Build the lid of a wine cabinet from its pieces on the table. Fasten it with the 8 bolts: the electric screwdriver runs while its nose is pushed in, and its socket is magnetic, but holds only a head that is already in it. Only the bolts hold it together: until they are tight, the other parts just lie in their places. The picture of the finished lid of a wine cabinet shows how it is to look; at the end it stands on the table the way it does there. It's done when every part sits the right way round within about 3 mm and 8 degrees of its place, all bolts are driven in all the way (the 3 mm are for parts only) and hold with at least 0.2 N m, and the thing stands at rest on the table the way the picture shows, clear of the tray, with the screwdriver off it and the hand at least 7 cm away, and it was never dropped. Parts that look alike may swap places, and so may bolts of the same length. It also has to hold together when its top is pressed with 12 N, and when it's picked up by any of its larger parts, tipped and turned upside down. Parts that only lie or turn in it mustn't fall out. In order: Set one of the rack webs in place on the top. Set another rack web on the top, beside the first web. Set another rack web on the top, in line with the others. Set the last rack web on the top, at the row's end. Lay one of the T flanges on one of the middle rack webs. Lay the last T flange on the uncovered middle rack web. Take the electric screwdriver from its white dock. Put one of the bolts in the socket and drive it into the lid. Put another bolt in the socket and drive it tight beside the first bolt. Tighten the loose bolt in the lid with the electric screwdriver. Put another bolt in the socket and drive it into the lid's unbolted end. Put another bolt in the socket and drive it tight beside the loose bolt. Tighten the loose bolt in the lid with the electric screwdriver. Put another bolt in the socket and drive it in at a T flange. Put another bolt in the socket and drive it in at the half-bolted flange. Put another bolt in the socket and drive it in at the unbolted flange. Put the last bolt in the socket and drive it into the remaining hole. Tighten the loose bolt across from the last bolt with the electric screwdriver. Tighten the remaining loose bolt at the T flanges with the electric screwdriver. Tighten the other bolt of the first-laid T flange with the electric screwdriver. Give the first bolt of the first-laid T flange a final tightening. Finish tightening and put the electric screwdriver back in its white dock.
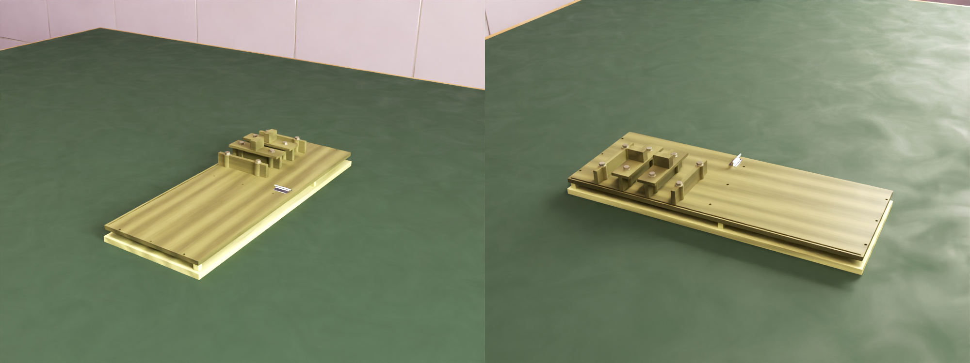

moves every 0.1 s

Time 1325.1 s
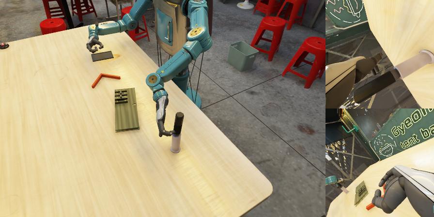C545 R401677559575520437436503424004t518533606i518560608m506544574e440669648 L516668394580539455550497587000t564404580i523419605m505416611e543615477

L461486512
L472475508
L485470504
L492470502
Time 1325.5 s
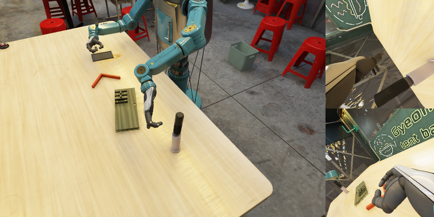C545 R401677559575519437436503424004t518533606i518560608m506544574e440669648 L506659397580539455550497587000t564404580i523419605m505416611e536613477

L495476501e501487500
L495483502
L496490502
L499496501
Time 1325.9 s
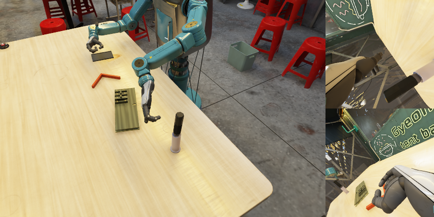C545 R401677559575519437436503424004t518533606i518560608m506544574e440669648 L504652398580539455550497587000t564404580i523419605m505416611e536609477

hold
hold
hold
hold
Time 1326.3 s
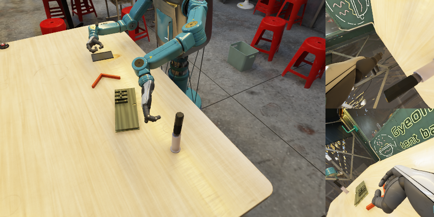C545 R401677559575519437436503424004t518533606i518560608m506544574e440669648 L504652398580539455550497587000t564404580i523419605m505416611e536609477

hold
hold
hold
hold
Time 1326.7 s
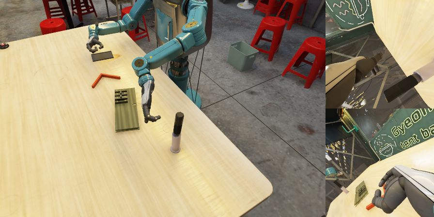C545 R401677559575519437436503424004t518533606i518560608m506544574e440669648 L504652398580539455550497587000t564404580i523419605m505416611e536609477

done
